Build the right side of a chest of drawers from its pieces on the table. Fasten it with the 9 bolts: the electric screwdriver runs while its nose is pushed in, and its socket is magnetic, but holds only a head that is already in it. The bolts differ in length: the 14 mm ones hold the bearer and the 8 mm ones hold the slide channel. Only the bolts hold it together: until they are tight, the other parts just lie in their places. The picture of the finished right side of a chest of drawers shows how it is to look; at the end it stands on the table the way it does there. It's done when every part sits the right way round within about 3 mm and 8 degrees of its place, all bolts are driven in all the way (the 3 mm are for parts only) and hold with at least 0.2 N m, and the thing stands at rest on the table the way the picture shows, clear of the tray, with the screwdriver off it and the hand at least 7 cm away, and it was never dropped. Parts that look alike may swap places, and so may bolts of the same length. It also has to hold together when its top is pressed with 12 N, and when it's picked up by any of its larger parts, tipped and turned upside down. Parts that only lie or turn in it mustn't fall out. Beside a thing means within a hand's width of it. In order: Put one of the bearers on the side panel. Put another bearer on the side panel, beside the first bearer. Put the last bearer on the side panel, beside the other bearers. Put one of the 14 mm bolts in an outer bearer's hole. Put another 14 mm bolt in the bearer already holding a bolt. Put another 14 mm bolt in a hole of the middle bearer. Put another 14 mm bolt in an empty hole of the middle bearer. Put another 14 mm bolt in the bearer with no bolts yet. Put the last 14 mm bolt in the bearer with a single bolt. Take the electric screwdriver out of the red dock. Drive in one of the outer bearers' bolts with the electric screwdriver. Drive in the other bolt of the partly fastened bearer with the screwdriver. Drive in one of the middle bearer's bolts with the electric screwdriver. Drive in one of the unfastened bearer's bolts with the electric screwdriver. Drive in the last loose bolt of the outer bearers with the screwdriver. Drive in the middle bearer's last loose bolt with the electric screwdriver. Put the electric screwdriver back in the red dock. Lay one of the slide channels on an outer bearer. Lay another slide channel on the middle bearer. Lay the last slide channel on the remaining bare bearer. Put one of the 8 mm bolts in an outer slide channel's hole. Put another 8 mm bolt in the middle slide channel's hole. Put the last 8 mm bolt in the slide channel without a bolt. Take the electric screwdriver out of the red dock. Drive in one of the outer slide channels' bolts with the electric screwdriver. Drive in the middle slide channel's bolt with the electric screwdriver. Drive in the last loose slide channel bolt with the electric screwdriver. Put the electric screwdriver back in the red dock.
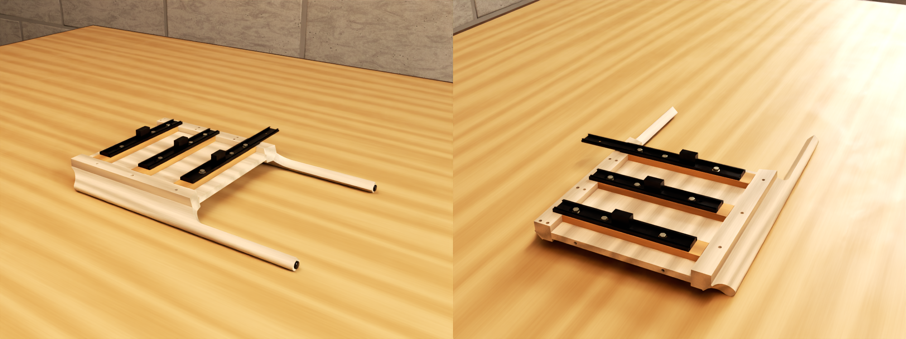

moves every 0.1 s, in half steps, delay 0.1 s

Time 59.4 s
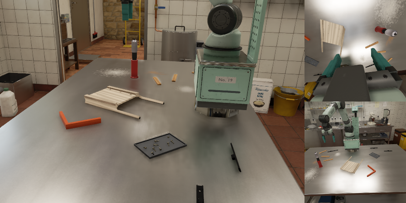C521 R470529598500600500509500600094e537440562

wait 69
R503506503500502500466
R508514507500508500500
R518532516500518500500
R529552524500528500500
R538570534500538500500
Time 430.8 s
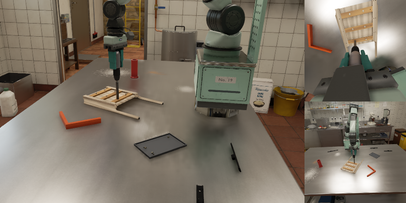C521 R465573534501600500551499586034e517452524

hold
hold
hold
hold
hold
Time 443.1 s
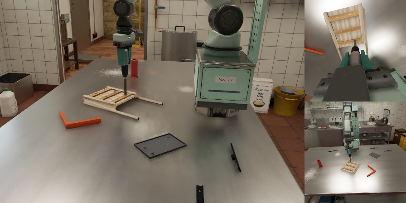C521 R472572547500600500551500586034e520448540

hold
R501510498
hold
hold
hold
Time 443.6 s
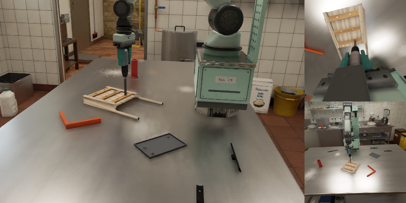C521 R472572547500600500551499586034e520448540

hold
hold
hold
hold
hold
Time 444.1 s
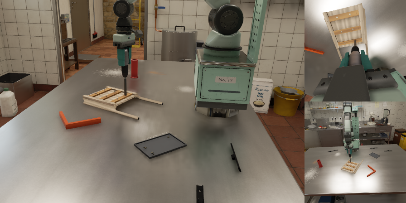C521 R472572547500600500551499586034e520448540

R501508498
hold
hold
hold
R501510498
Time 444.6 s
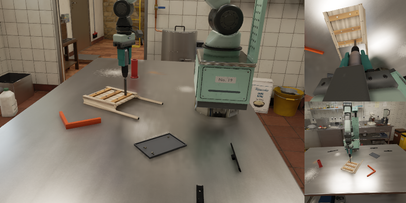C521 R472572547500600500551499586034e520448540

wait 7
R500510500
hold
hold
hold
R501512498
hold
hold
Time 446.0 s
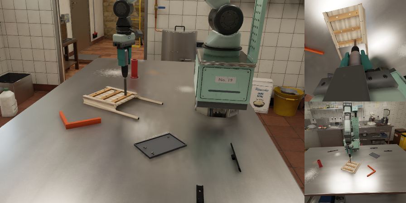C521 R472572547501600500551499586034e520448540

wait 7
R500514500
hold
hold
R501514498501500503500
hold
hold
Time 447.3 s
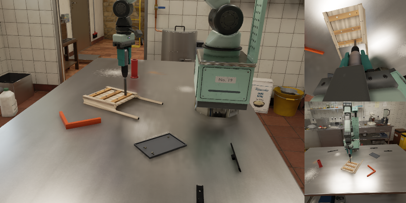C521 R472572547501600500551499586034e519448540

hold
hold
R500516500
hold
hold
hold
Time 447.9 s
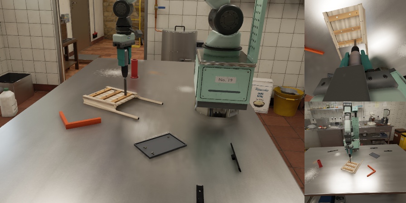C521 R472572547501600500551499586034e519448540

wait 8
R500514500
R499506497
R497500497502500501500
R492496488508500497500
R487498480513500494500
R484502474518500492500
R483504472519500490500
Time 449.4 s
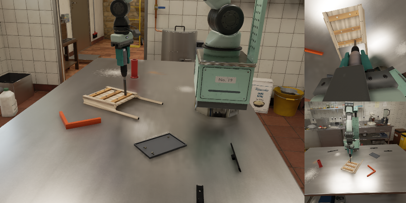C521 R471572544504600506551492586034e519449535

R481504471519500490500
R483506472519500490500
R484508470519500490500
R484508470520500488500
R485510473520498488500
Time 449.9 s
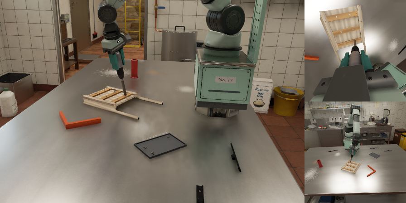C521 R467573538515595526549470582034e513457519

R484510474519498490500
R483510478519500490500
R483510478519500490500
R489506485516498493500
R495498490510498497500
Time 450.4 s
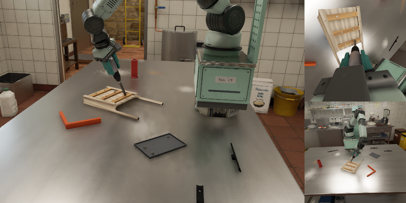C521 R463576531526587542544451575034e507469508

R497488497503500499500
R495480502497500501500
R491472522486502507500
R489468545475500514500
R485464570464500520500
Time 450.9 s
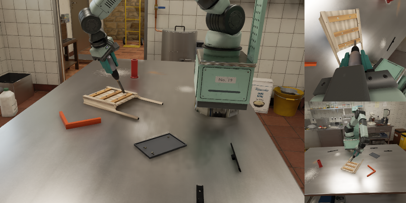C521 R461572531525587542545451575034e508467509

R485466582458500524500
R488476585457500526500
R493488572463500524500
R495496556473500519500
R498502533485500511500
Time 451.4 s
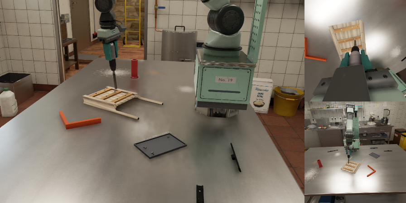C521 R458566551505600508551490586034e514452536

R499504514493500506500
hold
hold
hold
R500498500
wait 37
R503502497
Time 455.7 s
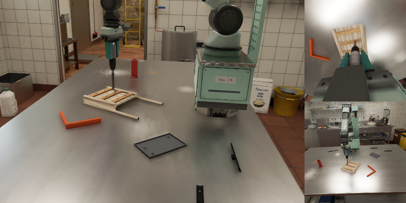C521 R457567555499600501551499586034e515451543

R509504495498500499500
R509504493
R506502496
R503506497
R503508499
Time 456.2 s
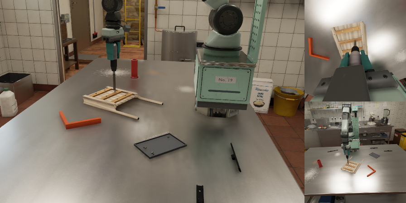C521 R459568554499600501551500586034e516451543

R503510499
R500508500
R500508500
R499512502
R500512500
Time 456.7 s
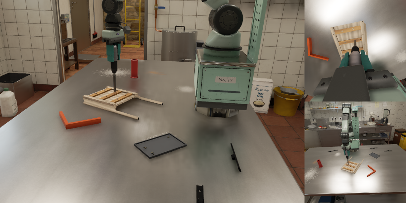C521 R459570554499600500551500586034e515452543

R502512501
R501514498
R500512500
R500512500
R502514501
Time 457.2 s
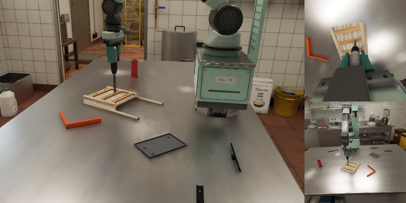C521 R459571554500600501551500586034e514453543

hold
hold
R501514498
hold
R501514498
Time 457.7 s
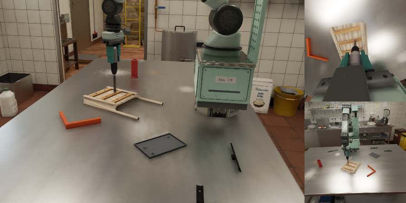C521 R459571554500600500551500586034e514453543

hold
R501516498
hold
hold
hold
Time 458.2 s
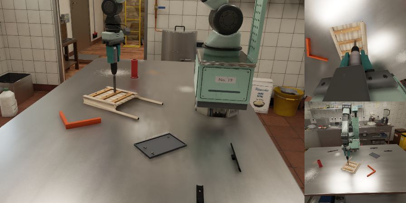C521 R459571554500600501551499586034e513453543

hold
hold
hold
hold
hold
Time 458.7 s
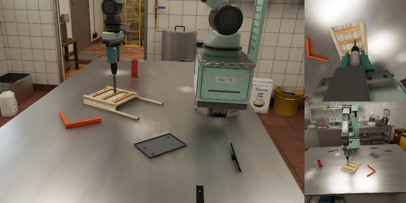C521 R459572554500600501551499586034e513453543

R500514500
hold
R501514498
R501514498
hold
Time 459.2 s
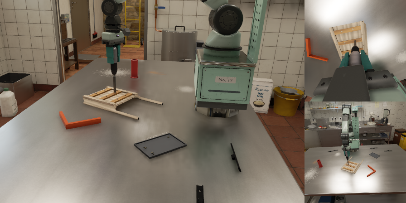C521 R459572554500600501551499586034e513453543

hold
hold
R503516499
hold
hold
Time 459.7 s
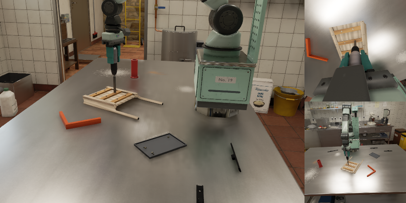C521 R459572554500600501551499586034e513453543

R501514498
hold
R501514498
hold
hold
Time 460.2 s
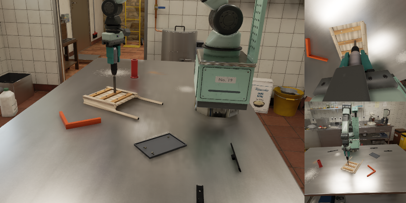C521 R459572554500600501551499586034e513453543

hold
R503514499
hold
R503516499
hold
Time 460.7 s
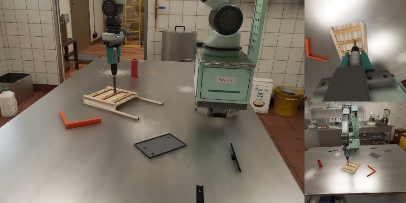C521 R459572554499600501551500586034e513453543

hold
hold
hold
R501516498
hold
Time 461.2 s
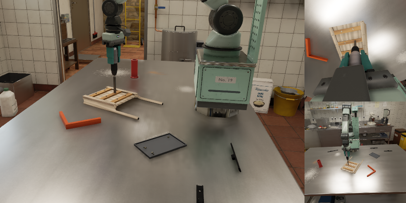C521 R459572554499600501551500586034e513453543

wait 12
R501512498
R501504498
R498498495503500499500
R493498486510500495500
R486502475516500491500
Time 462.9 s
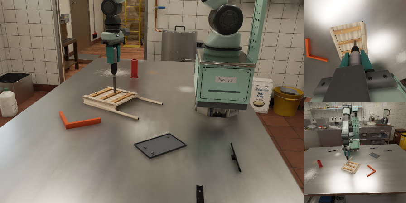C521 R459572554500600502551498586034e513453542

R483504472520500488500
R481506471520500488500
R482506474519500490500
R482506474519500490500
R481508471520500488500
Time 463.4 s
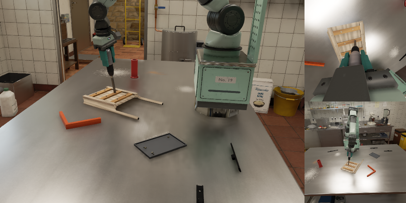C521 R455572547512597522549475583034e508460527

R481510471520500488500
R483512472521500489500
R485512473520500488500
R484514474520500488500
R487512480516498491500
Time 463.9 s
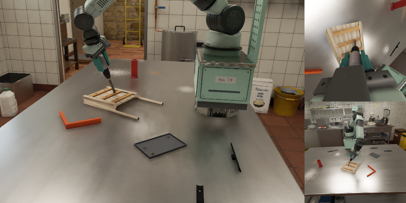C521 R450575540523589540546454576034e502472514

R491504486510498495500
R496492494503500497500
R500482506
R500474522497502501500
R501466548493504502500
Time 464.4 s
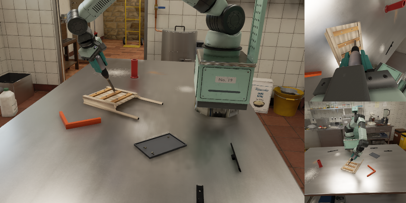C521 R449574538526585546543447573034e500478510

R501460569490506503500
R504458588488508504500
R510460594488508504500
R512460599488508504500
R511462597488508504500
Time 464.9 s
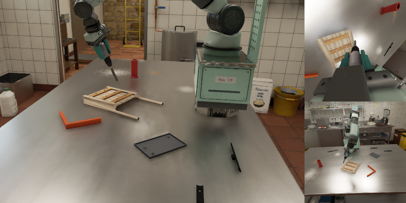C521 R450564559526590535549456575034e502468524

R511464597487508506500
R515464598487508506500
R518468595489506506500
R521470601490506509500
R521472599490508509500
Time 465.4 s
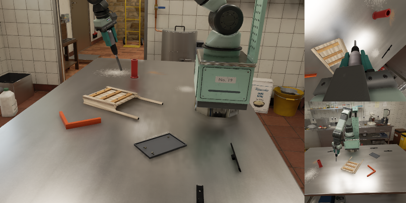C521 R454555585523595523556468576034e506461542

R521474599488508508500
R523476599490508509500
R526478598490506509500
R526480596491506512500
R529484600491508512500
